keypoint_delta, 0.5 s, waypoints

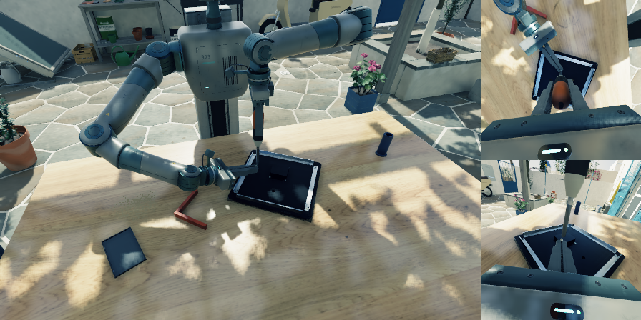R 34 663 732, 84 28 46, 48 0 -88, 2. L 46 484 736, 0 100 0, -7 0 100, 36. Base. Camera 743, -2 64 76, 100 3 0

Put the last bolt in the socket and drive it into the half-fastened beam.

R500501501502500496497500504 L503498500511499463490499536 B500500500
